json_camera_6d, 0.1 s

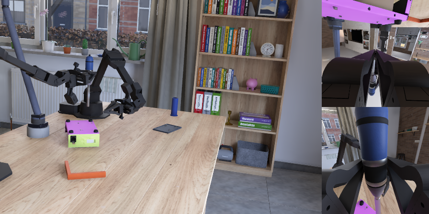R -303 -147 1585, 59 -22 77, 81 19 -56, 34. L -253 18 1672, -75 18 -64, 66 21 -72, 2. Camera 1298, 7 -97 -22
{"right": {"position": [-0.303, -0.147, 1.585], "rotation": [0.021, -0.957, -0.289, 0.805, 0.188, -0.563], "gripper": 0.034}, "left": {"position": [-0.253, 0.018, 1.672], "rotation": [-0.005, 0.959, 0.283, 0.665, 0.214, -0.716], "gripper": 0.002}}

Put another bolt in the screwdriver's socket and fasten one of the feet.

{"right": {"position": [-0.281, -0.162, 1.603], "rotation": [0.019, -0.957, -0.288, 0.798, 0.188, -0.572], "gripper": 0.029}, "left": {"position": [-0.253, 0.018, 1.672], "rotation": [-0.004, 0.959, 0.282, 0.666, 0.213, -0.715], "gripper": 0.000}}
